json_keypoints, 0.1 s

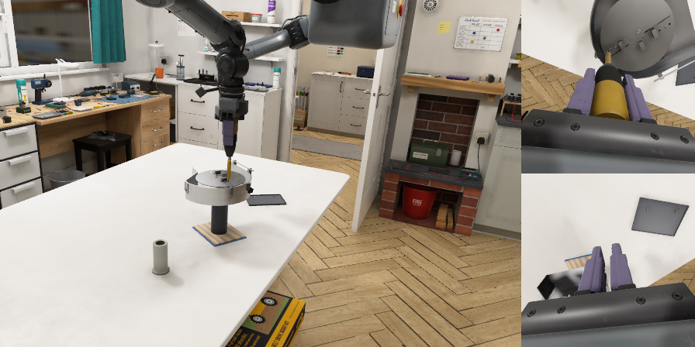R 450 -198 252, 0 0 -100, -57 -82 0, 13. L 306 70 334, 0 0 -100, 25 -97 0, 36. Base. Camera -238 1133 652, 36 -87 -33, -91 -40 6
{"right": {"points": [449.6, -198.2, 372.2, 459.2, -185.1, 252.2, 440.7, -211.9, 252.2]}, "left": {"points": [306.4, 70.2, 453.6, 313.1, 42.8, 333.6, 299.0, 97.2, 333.6]}, "base": [0.0, 0.0, 0.000]}

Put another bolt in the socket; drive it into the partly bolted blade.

{"right": {"points": [449.7, -198.1, 372.2, 459.3, -185.0, 252.2, 440.8, -211.9, 252.2]}, "left": {"points": [306.2, 69.7, 448.6, 311.9, 47.0, 328.5, 300.1, 92.9, 328.6]}}
